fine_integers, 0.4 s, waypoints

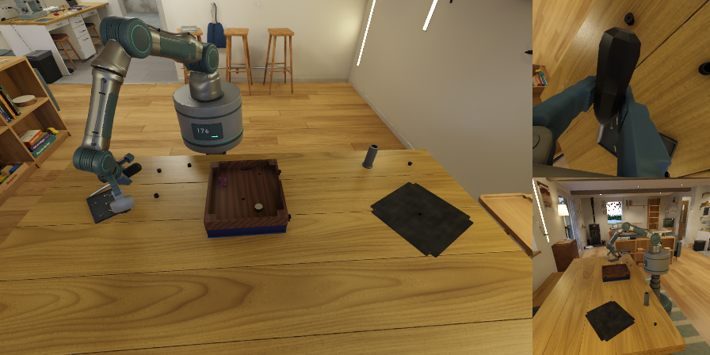R 491 -281 813, -55 -11 -83, 72 46 -53, 31. Base. Camera 1226 201 1467, -74 7 -67, 7 100 2
49085,-28070,81251,-13399,-22851,5308,3119,0,0,0

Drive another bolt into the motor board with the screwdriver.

48065,-27517,81766,-13399,-22836,5301,0,-1,5,1
